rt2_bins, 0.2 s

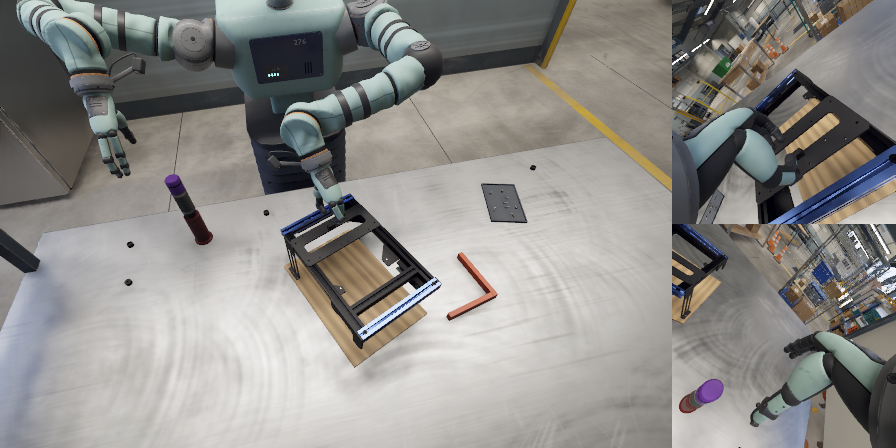R 451 -350 325, -1 0 -100, 100 0 -1, 81, tips 13 -10 103, 18 89 104, 3 89 105. L 576 23 173, 7 -3 -100, -89 -46 -4, 12, tips 15 -22 91, 14 -57 92, 6 -37 62. Base. Camera 1059 -41 744, -63 10 -77, 20 98 -4

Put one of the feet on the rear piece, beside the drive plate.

0 128 127 128 128 128 128 0 128 128 128 128 128 128 128 128 128 127 127 128 128 128 128 218 128 128 128 128 128 128 128 128 128 115 102 128
